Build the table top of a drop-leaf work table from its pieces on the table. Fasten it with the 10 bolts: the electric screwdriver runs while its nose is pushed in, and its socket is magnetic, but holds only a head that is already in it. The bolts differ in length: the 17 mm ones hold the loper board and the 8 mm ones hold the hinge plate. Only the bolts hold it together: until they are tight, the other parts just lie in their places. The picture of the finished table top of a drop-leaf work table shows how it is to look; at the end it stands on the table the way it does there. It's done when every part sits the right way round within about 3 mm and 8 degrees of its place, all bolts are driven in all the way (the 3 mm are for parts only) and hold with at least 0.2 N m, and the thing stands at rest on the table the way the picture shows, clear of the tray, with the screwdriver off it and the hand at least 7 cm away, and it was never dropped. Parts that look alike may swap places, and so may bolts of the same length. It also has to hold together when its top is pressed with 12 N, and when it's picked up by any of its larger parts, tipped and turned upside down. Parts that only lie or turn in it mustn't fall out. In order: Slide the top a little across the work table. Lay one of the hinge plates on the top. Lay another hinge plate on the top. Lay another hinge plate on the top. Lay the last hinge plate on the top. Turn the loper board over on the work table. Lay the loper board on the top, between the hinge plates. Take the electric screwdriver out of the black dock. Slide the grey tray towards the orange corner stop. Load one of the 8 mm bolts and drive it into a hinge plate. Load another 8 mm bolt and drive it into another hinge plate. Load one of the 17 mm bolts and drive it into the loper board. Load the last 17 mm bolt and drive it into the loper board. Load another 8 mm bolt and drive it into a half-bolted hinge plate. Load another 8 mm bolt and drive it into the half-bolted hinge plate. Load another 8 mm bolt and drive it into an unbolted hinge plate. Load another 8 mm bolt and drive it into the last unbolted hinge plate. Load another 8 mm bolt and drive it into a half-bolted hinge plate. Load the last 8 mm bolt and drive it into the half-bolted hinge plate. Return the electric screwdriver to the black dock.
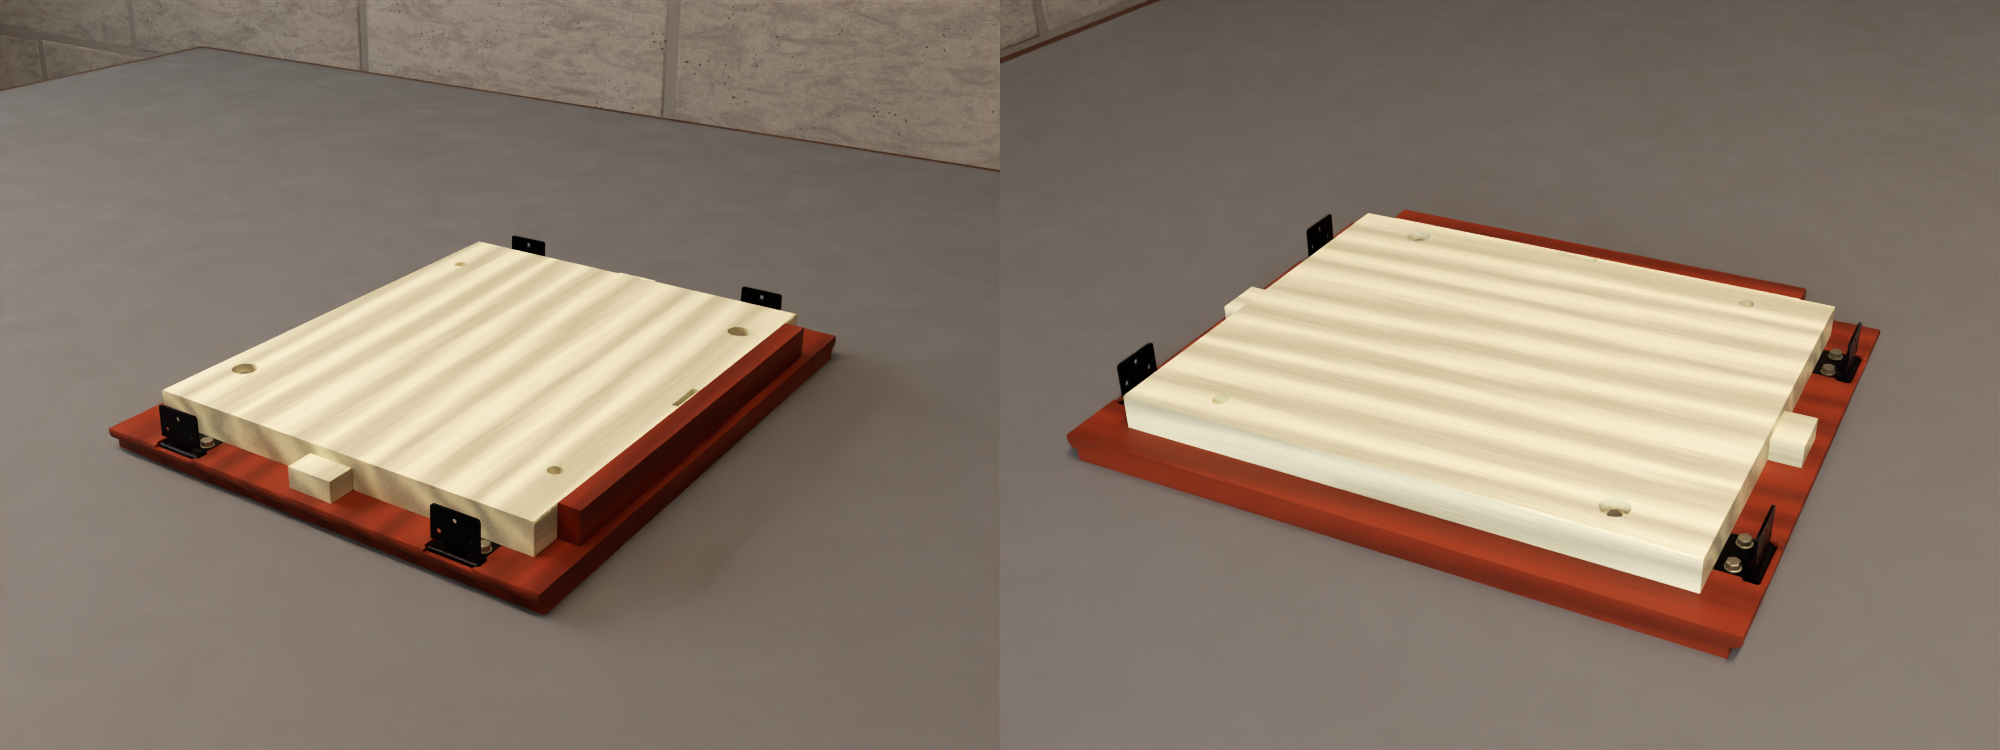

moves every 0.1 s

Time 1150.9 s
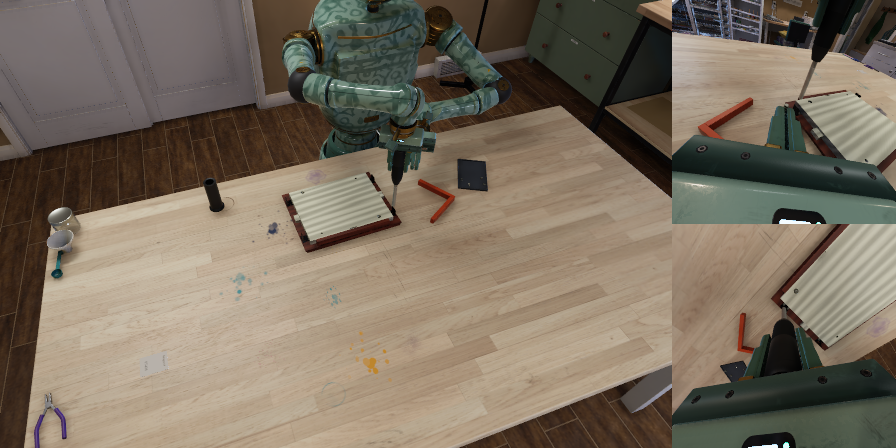C548 R542708486500600500402500520033e478662520 L558731514482526405402500518002e637711591

R506478512500497500500
R510469518500495500500
R512464522500493500500
R514462523500493500500
R514461524500493500500
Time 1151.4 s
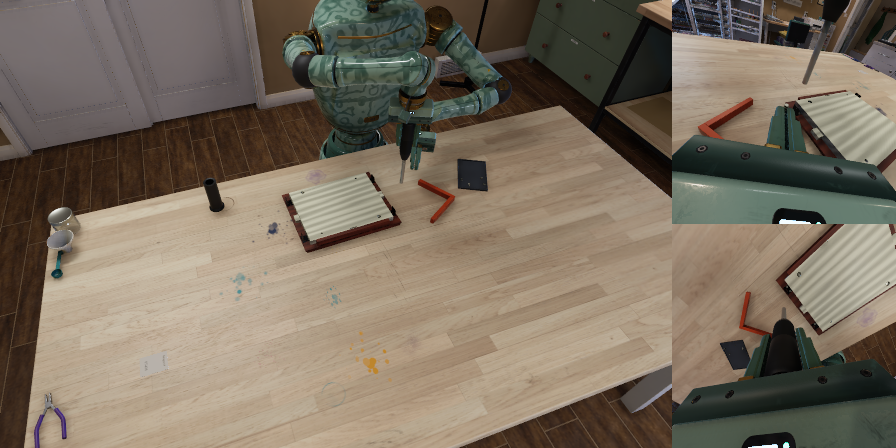C548 R549691496500600500400500510033e482652523 L558731514482526405402500518002e637711591

R515462525500492500500
R517470527500492500500
R519479530500493500500
R518492529500494500500
R515502525501495499500
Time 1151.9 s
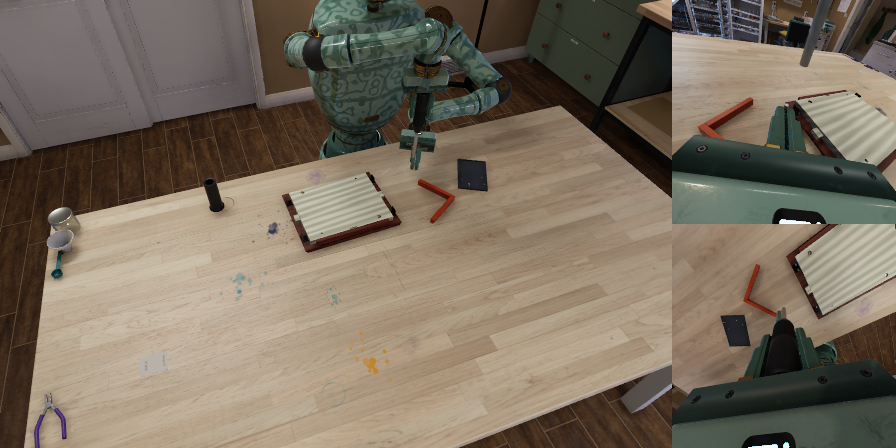C548 R558681511500600500400500497033e489643528 L558731514482526405402500518002e637711591

R509506516501497499500
R504506508500498500500
R501502504
L500499501
hold
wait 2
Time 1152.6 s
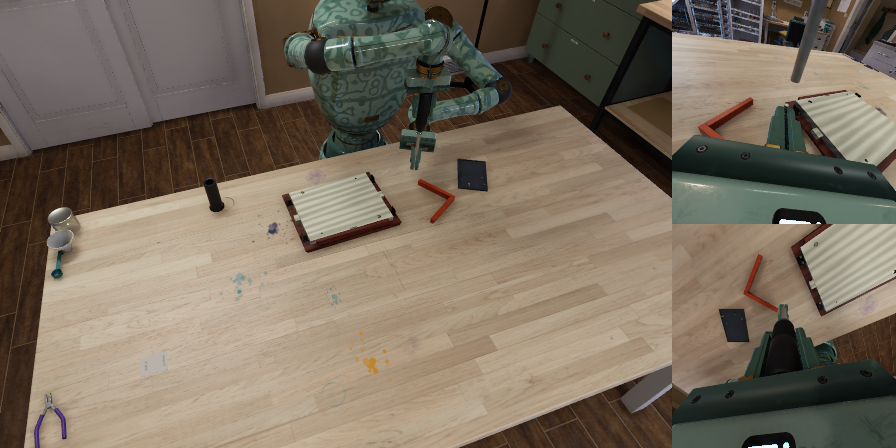C548 R560683514500600501400500494033e490645527 L558731514482526405402500518002e637711591

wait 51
R500501501
R500505501
R500509500
R500512500
R500513501
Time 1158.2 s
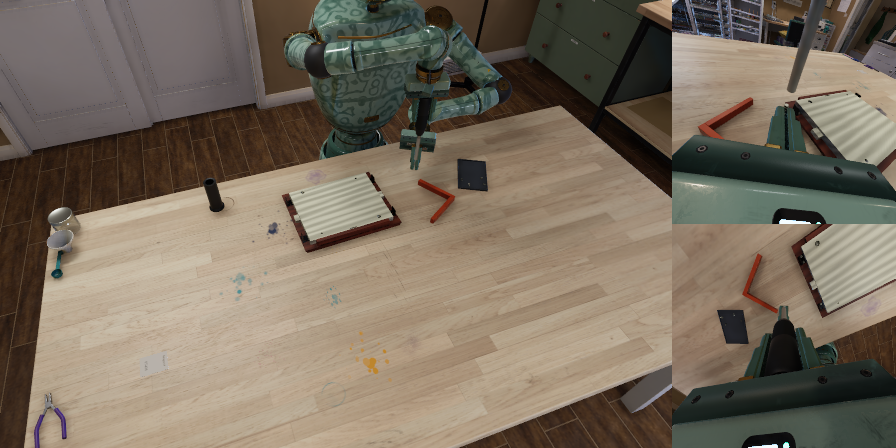C548 R560687514500600501400500494033e489647526 L558731514482526405402500518002e637711591

R499511501
R499507501
R500503501
R500501501
R500501501
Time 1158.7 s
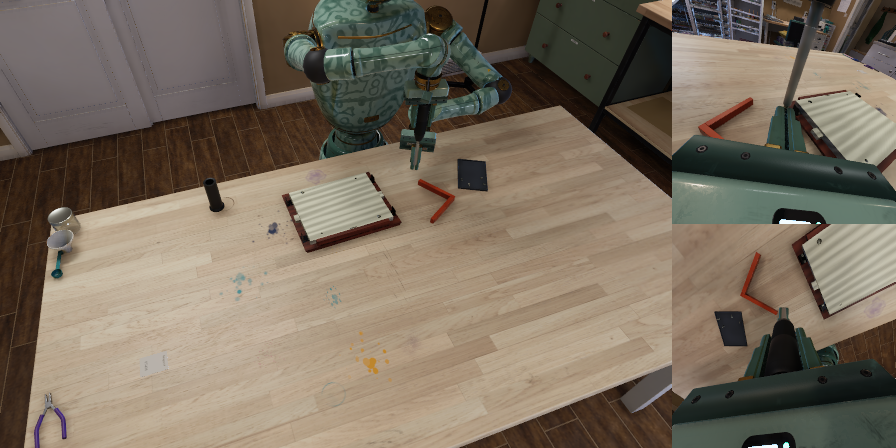C548 R560691514500600501400500494033e489650525 L558731514482526405402500518002e637711591

hold
R500500500
R500499501
R500499502
R500498502500497500500
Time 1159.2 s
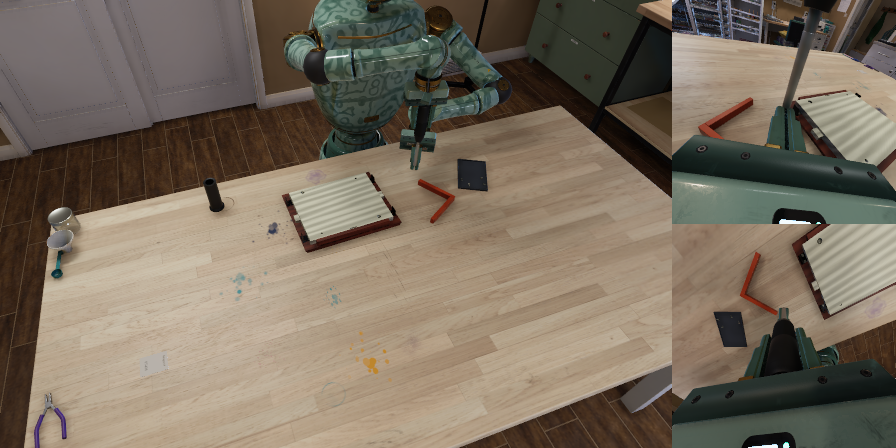C548 R560692514500600501400500494033e489651525 L558731514482526405402500518002e637711591

R499498501500493500500
R499498501500498500500
R499499501500511500500
R500499501500511500500
R500499500501501500500
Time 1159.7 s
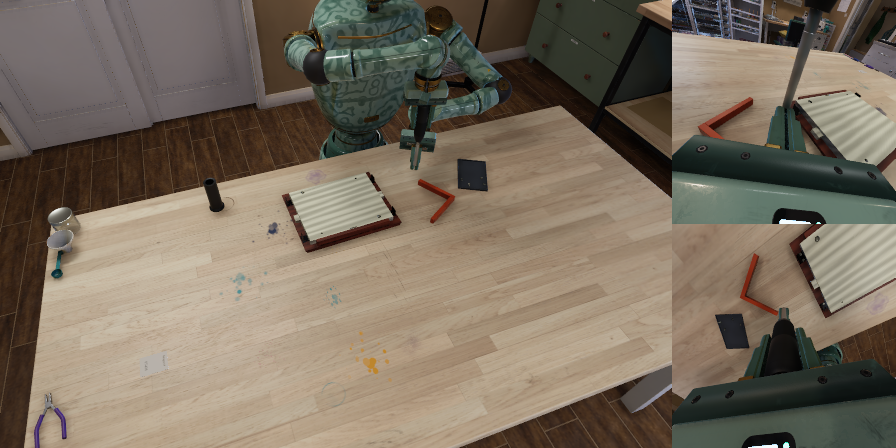C548 R560692514501600500400501499033e489651525 L558731514482526405402500519002e637711591

R500498500501495500500
R499497501500496500500
hold
hold
hold
hold
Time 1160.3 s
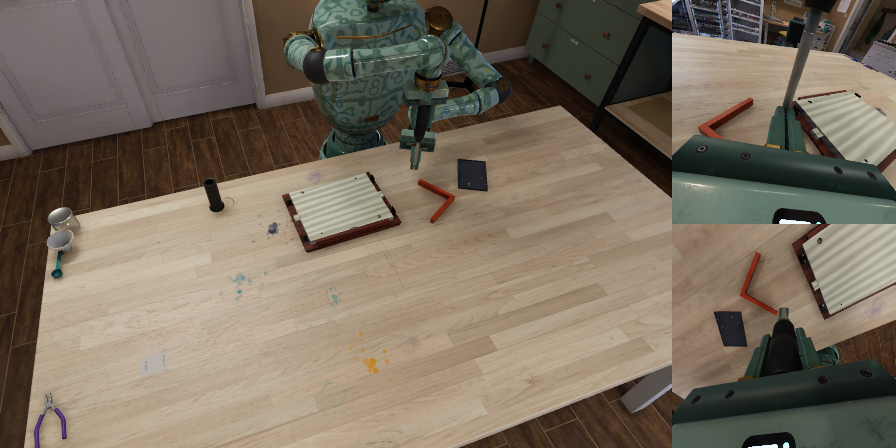C548 R560692514501600501400501494033e489650525 L558731514482525405402500519002e637711591

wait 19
L500500501500500500514
L500500501500500500509
hold
hold
hold
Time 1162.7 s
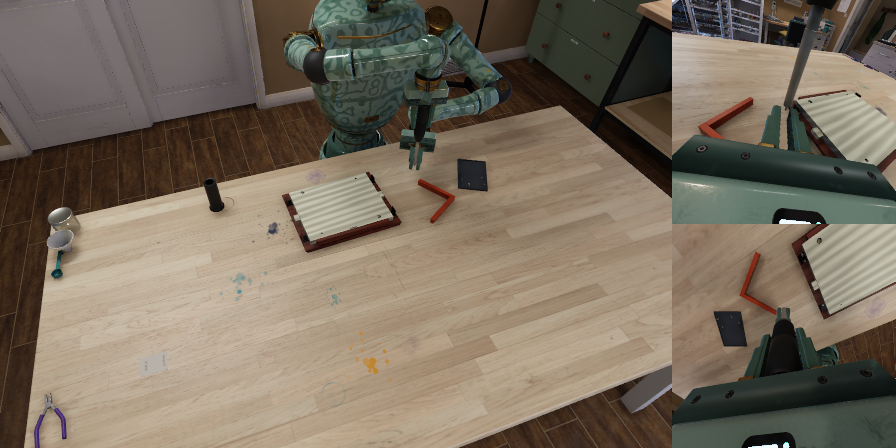C548 R560692514500600501400500494033e489650525 L558731514482525405402500518011e637711591

hold
hold
hold
hold
hold
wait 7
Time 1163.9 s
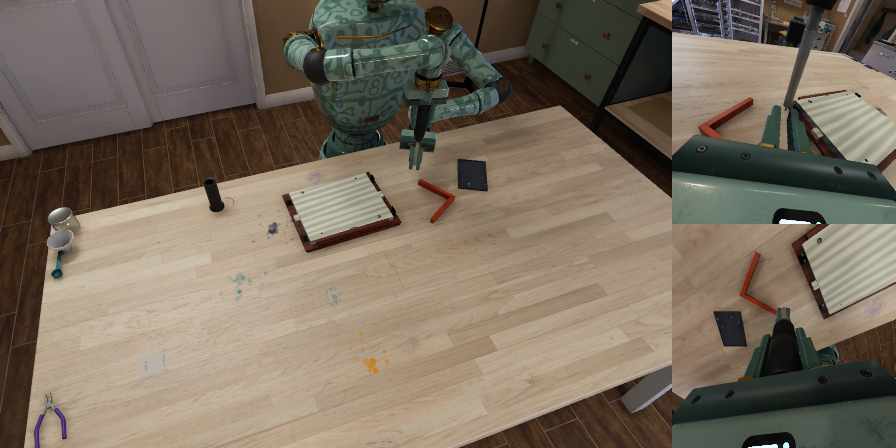C548 R560692514500600501400500494033e489650525 L558731514482525405402500519011e637711591

hold
hold
hold
hold
hold
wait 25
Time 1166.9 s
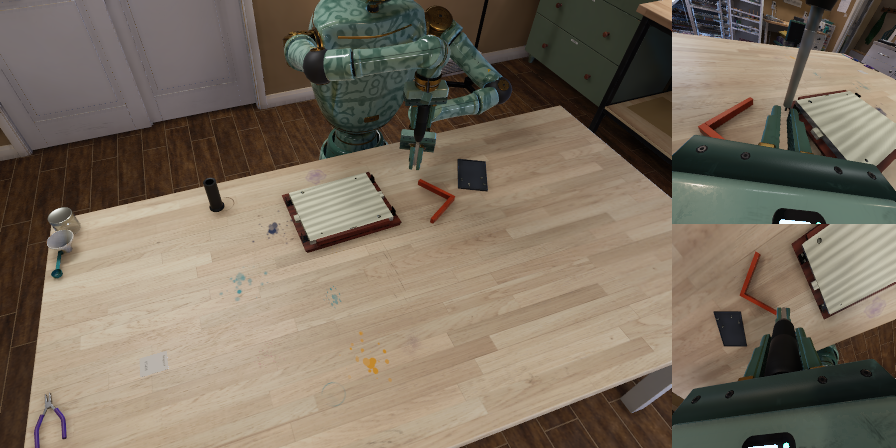C548 R560692514500600501400500494033e489650525 L558731514482525405402500519011e637711591

hold
hold
hold
hold
hold
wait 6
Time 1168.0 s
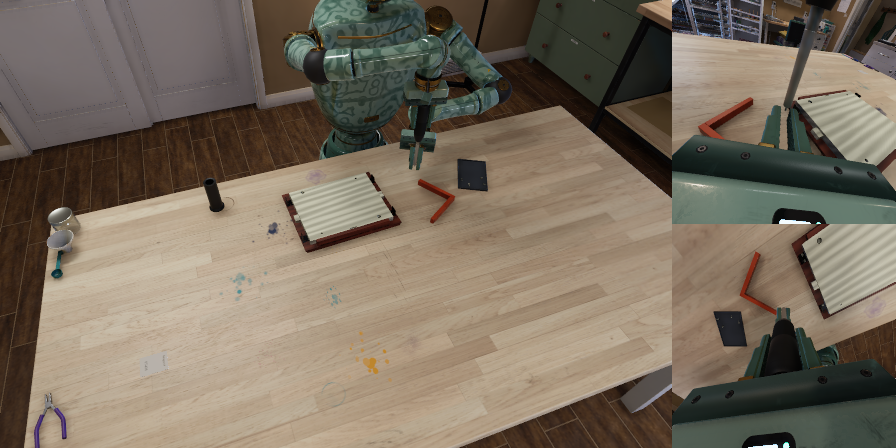C548 R560692514500600501400500494033e489650525 L558731514482525405402500519011e637711591

hold
hold
hold
hold
hold
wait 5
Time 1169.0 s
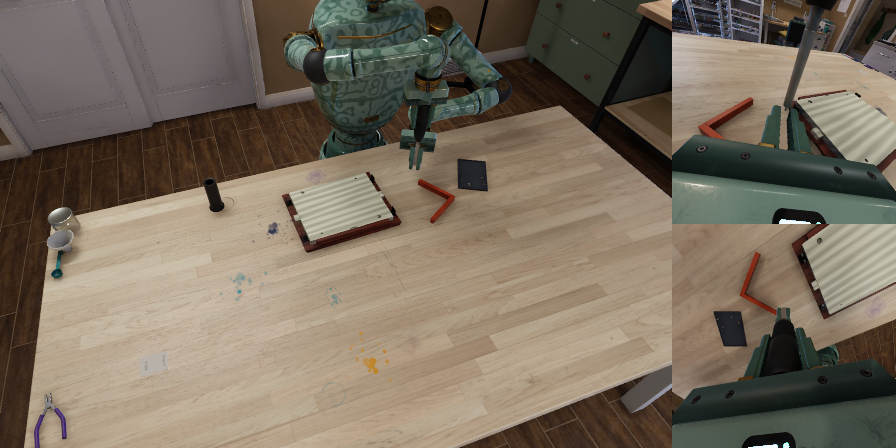C548 R560692514500600501400500494033e489650525 L558731514482525405402500519011e637711591

hold
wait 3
Le501494496
L499499500e502483489
Le501474484
Re500504499 Le500471482
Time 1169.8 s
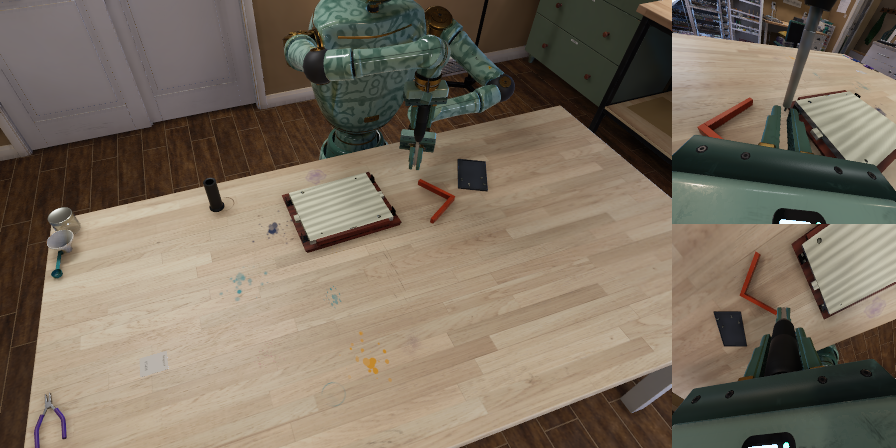C548 R560692514500600501400500494033e489650525 L558731514482525405402500519011e638705587

Le499470482
R500498501 L500499502e498475486
R500495501 L501498505
R500492501 L502497510
R500488501 L503497514
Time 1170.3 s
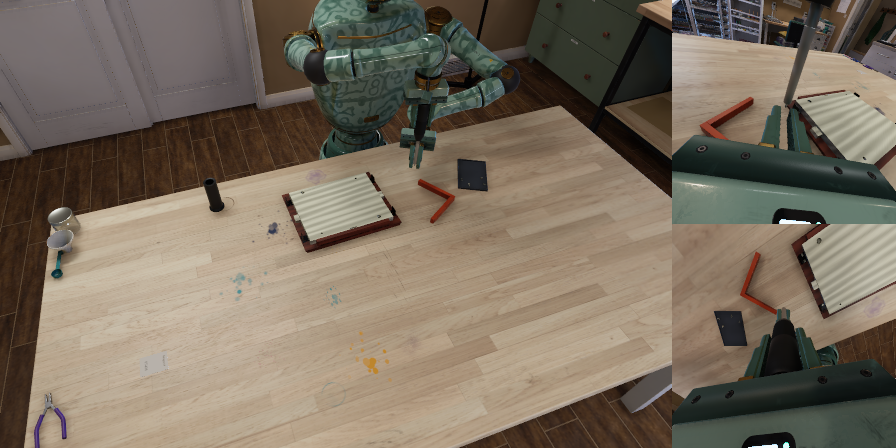C548 R560691514500600501400500494033e489651525 L559731516482525405402500519011e638696582

R498485502500501500500 L504497513501499501500
R492485504500503500500 L504498507503497504500
R484487506500507500500 L507500502505493508500
R474492511500512500500 L512502500509488513500e500508503
R466498515500515500500 L516503500512483518500
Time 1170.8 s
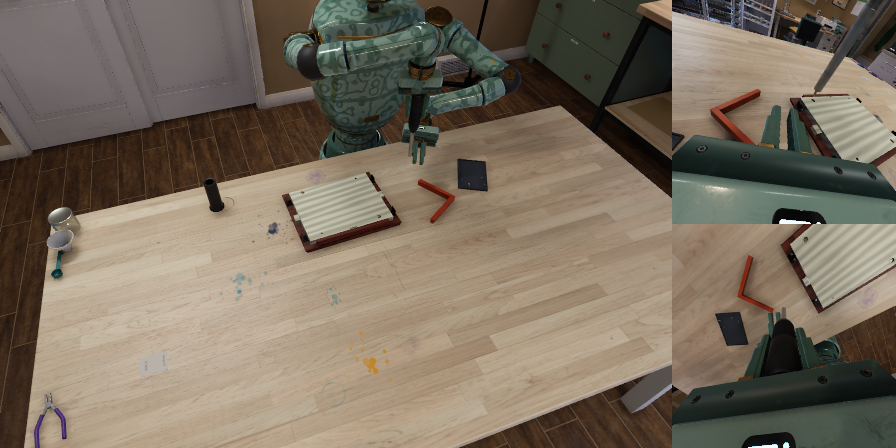C548 R553685517501600501400501505033e483648525 L563731519489532406401487508011e640699585

R463506516500514500500 L517503499513480520500
R463514515500511500500 L518504499513479521500
R466523514501506501500 L518505500513478521500
R470530514501502501500 L518505500512477520500e495511502
R472533513 L518505500510476520500
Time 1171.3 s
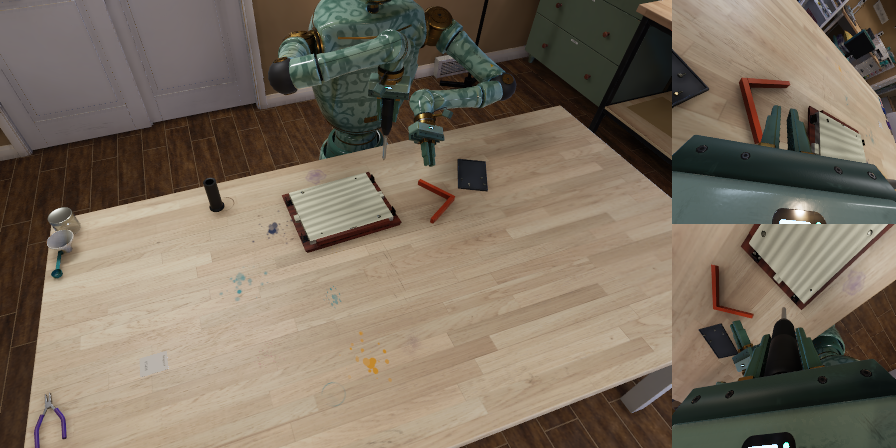C548 R535694524501600500402501521033e464656521 L573733518508553415419454464011e638706588

R474531512 L518505501509476520500
R481529509 L518505501509475520500
R489523506 L518504501509474519500
R495516503 L518505501508474518500e494506497
R499508501 L517505502507473518500
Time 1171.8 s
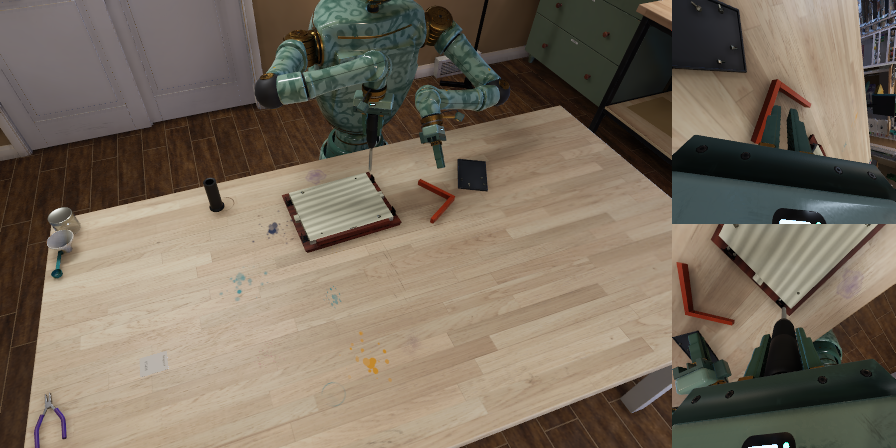C548 R526709528501600500402501520033e455666521 L583736518521571433464441427011e635711588

L517505502507472518500
L516505502507472517500
L516504502506472517500
L516505502506472516500
R500499501 L517505502506472516500
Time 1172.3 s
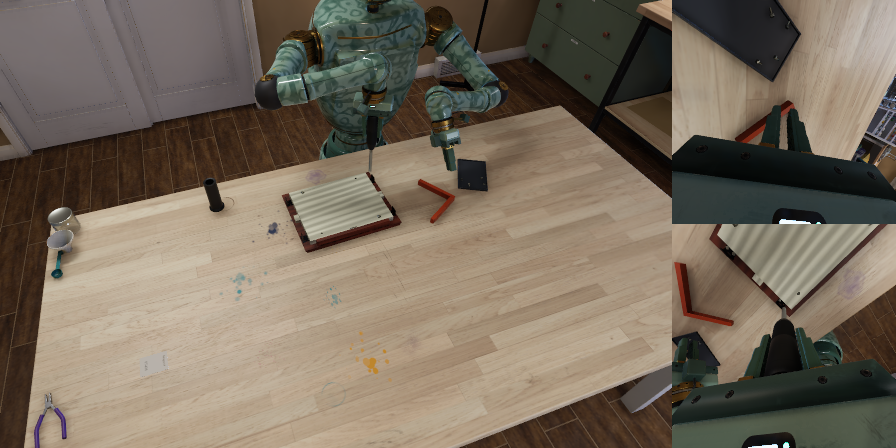C548 R527710528501600500402501520033e455667520 L592739519524586454525449418011e634712587

L516504502506471515500
L516504502507471515500
L514505502507471514500
L514505502506471513500
L514505502506471513500
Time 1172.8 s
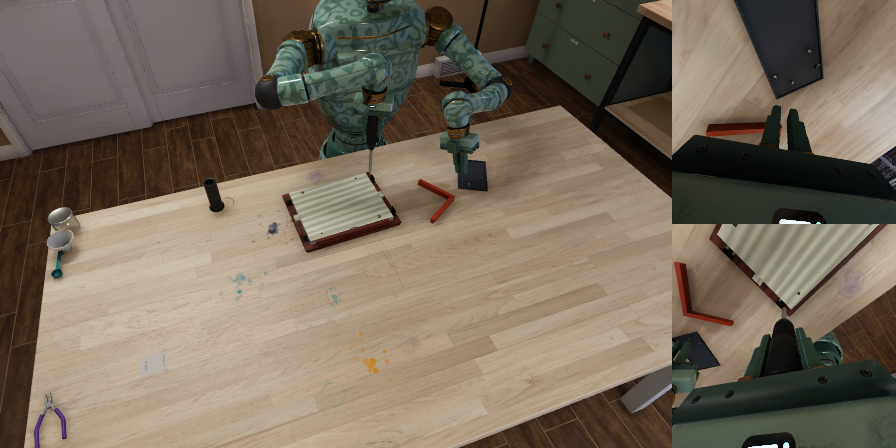C548 R527710528501600501402501520033e455667520 L601742520518596477576472441011e636707586

L514505502507471513500
L514505502508471513500
L514505502508472512500
L512504501507476510500
L508503501505483507500
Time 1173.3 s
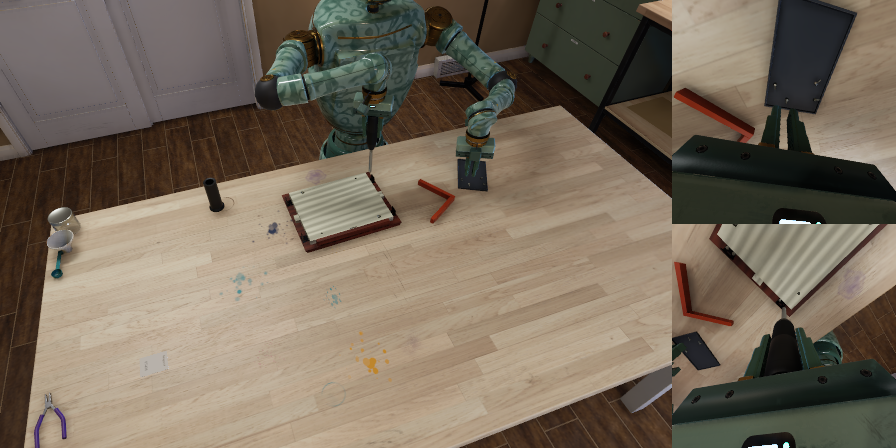C548 R527710528501600501402501520033e455667520 L608745521503600497599497485011e638703586

L505501501503490504500
hold
L500499501500499500500
hold
hold
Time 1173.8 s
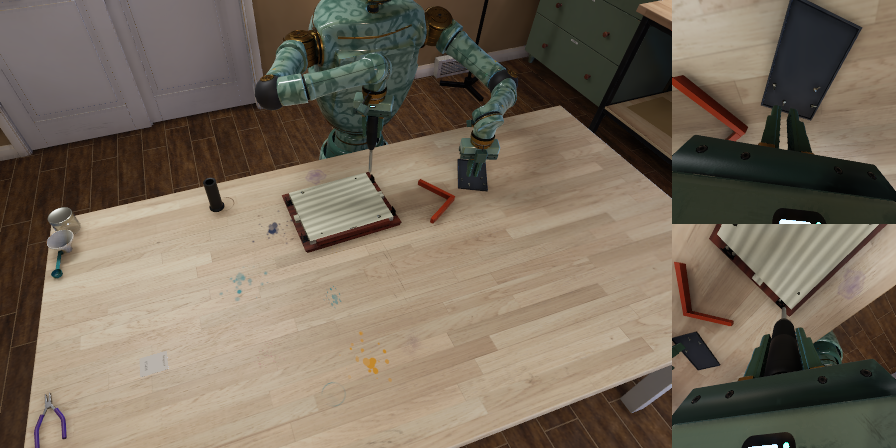C548 R527710528501600501402501520033e455667520 L609746522499600500600501494011e639702586

hold
hold
hold
hold
hold
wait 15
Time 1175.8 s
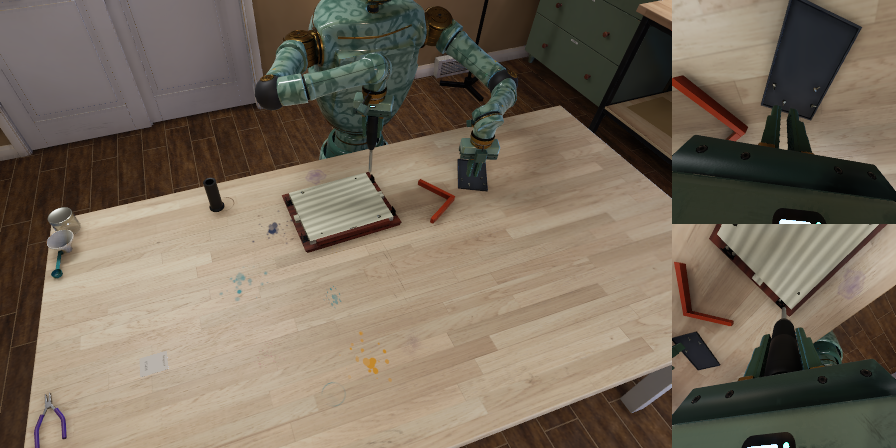C548 R527710528501600501402501520033e455667520 L609746522499600500600501494011e639702586

hold
hold
hold
hold
hold
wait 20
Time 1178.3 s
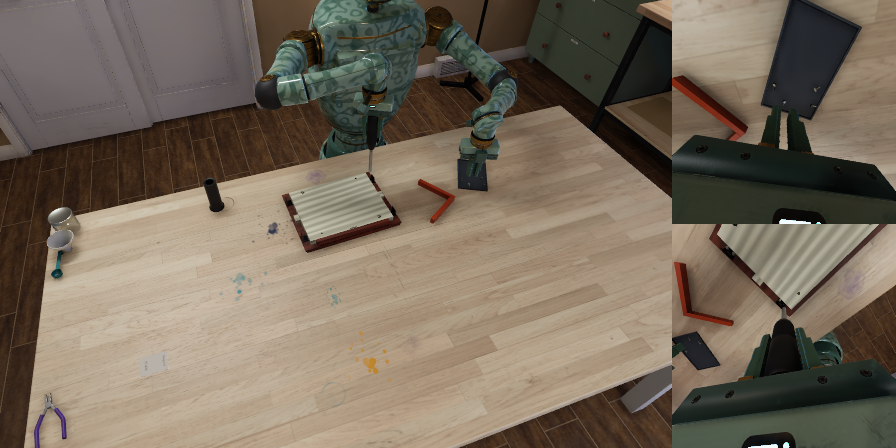C548 R527710528501600501402501520033e455667520 L609746522499600500600501494011e639702586

hold
hold
hold
hold
hold
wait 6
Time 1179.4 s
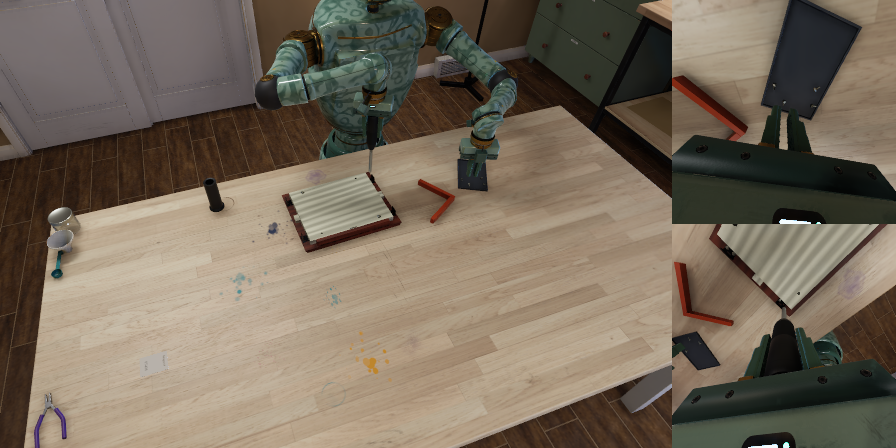C548 R527710528501600501402501520033e455667520 L609746522499600500600501494011e639702586

hold
hold
hold
hold
hold
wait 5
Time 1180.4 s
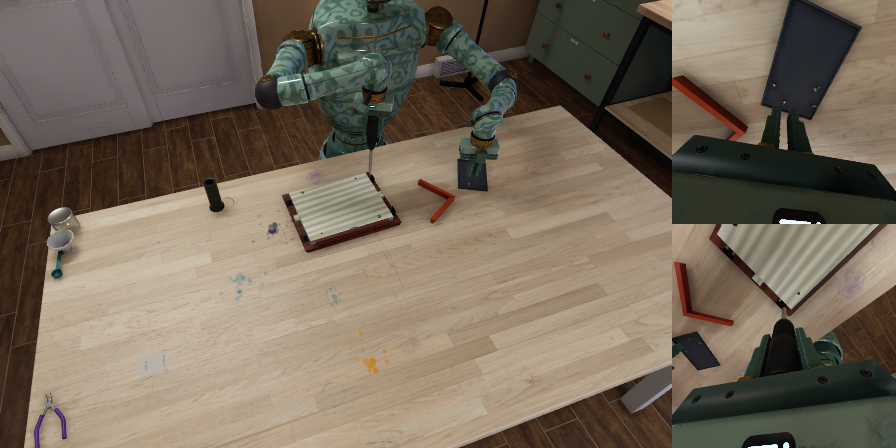C548 R527710528501600501402501520033e455667520 L609746522499600500600501494011e639702586

hold
hold
hold
hold
hold
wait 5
